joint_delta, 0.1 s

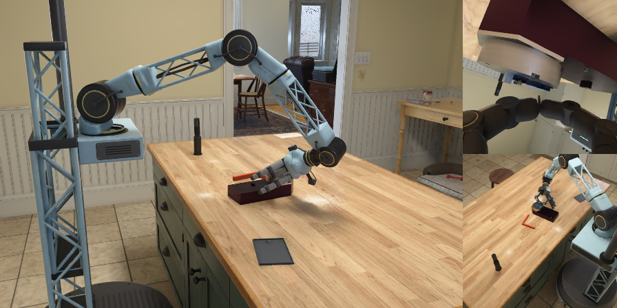R joints 21 64 -4 78 39 95 95, 669 -84 863, -39 81 -43, -81 -53 -25, 0, tips 0 -12 158, 30 117 163, 0 9 160, -30 117 162. Torso joints 506. Camera -14 -1526 1362, 32 91 -26, 94 -33 0

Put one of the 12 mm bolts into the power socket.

R501498500500499502501500t500501499i500500500m500499500r500500500
